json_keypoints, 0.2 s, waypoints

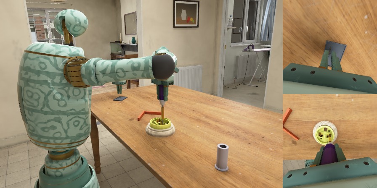R 480 -234 192, 0 0 -100, 19 -98 0, 32. L 574 516 50, 0 0 -100, 61 -79 0, 11. Base. Camera -106 -1048 486, 48 84 -26, 86 -50 -4
{"right": {"points": [479.4, -234.2, 312.3, 474.6, -208.5, 192.3, 484.8, -259.6, 192.3]}, "left": {"points": [573.7, 515.4, 170.2, 583.0, 503.4, 50.1, 564.1, 528.1, 50.2]}, "base": [0.0, 0.0, 0.000]}

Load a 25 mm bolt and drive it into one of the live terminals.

{"right": {"points": [479.0, -234.1, 313.1, 475.1, -213.3, 193.1, 483.3, -254.8, 193.0]}, "left": {"points": [573.5, 515.5, 170.2, 582.9, 503.5, 50.2, 564.0, 528.2, 50.3]}}
